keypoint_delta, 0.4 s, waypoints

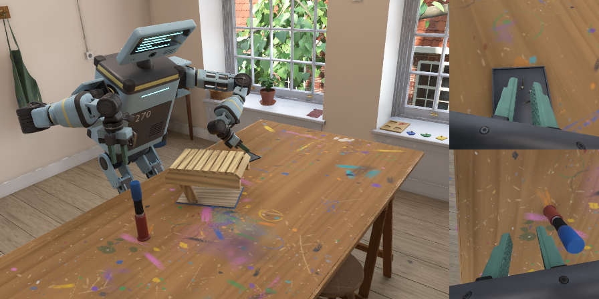R -408 590 1290, 0 100 0, 97 0 -25, 35. L 63 819 1852, 66 71 25, 34 0 -94, 20. Base. Camera 868, -2 40 92, 100 6 0

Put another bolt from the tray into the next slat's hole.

R498499501504501499504500499 L503504500500501500500501500 B501501500
